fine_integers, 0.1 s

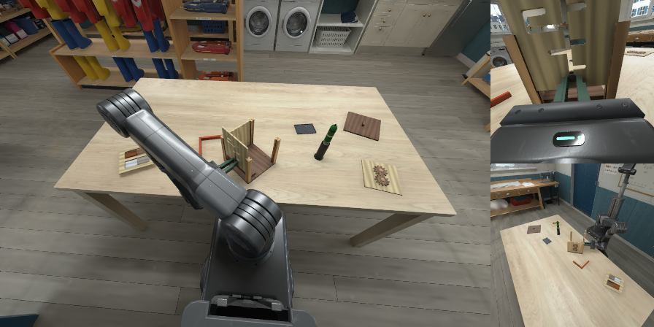R 389 90 88, 70 -71 0, -71 -70 -2, 16. Base. Camera -96 7 742, 59 4 -81, 7 -100 0
38894,8983,8816,17565,-7476,17670,1551,0,0,0

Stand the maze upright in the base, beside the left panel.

38927,8960,6210,18151,-7708,17186,0,-4,8,-1
